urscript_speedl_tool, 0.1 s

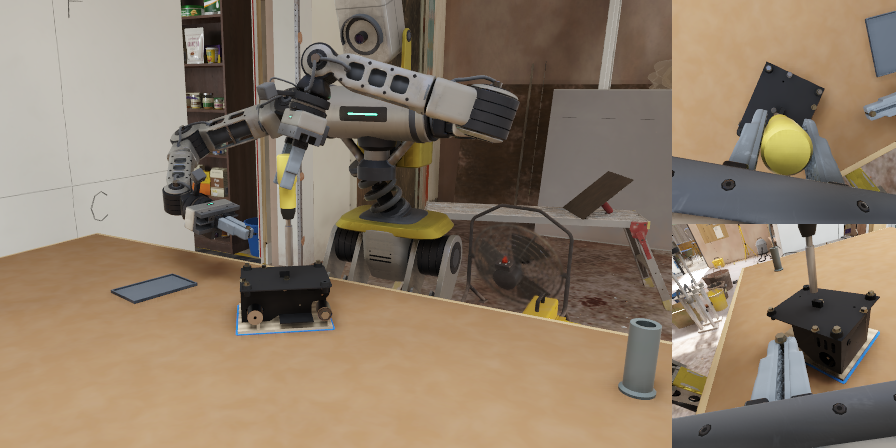R -185 291 1145, 80 23 -56, -57 0 -82, 4. L -91 159 999, -32 94 -11, -34 -1 94, 34. Base. Camera 418, 0 23 97, 100 0 0

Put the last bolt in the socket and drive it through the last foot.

speedl(in_tool([0.000, 0.000, 0.000, 0.00, 0.00, 0.00]), a=5) # right
rq_move(255) # right
speedl(in_tool([-0.009, -0.008, 0.047, 0.00, 0.00, 0.00]), a=5) # left
rq_move(199) # left
set_base([0.000, 0.000, 0.00])
